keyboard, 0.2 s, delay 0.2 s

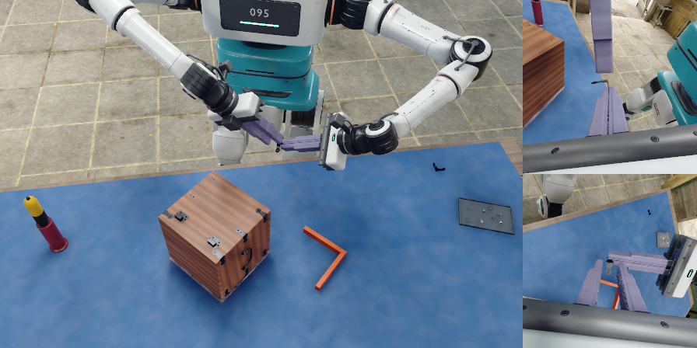R 31 825 783, 61 78 12, 75 -53 -39, 26. L 70 861 792, -76 52 39, 18 -41 90, 0. Base. Camera 1091, 0 78 63, 100 -1 0

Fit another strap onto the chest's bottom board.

R> d4 f4
